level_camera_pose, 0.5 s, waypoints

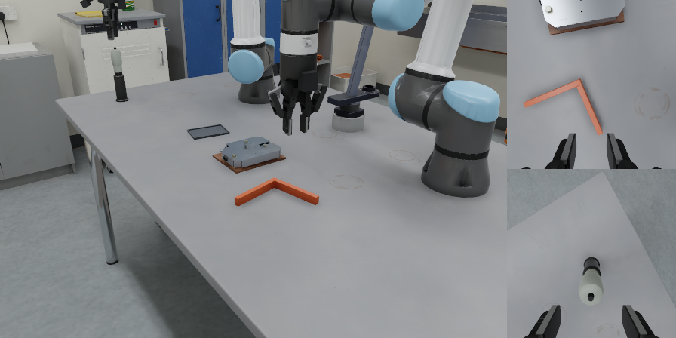R -504 249 1636, -2 100 0, -6 0 100, 62. L 90 326 903, 0 100 0, 92 0 40, 31. Camera 498, 0 44 90, 100 1 0
R374562659498600500494500600062 L522582476500600500592500540031

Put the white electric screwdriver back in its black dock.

done
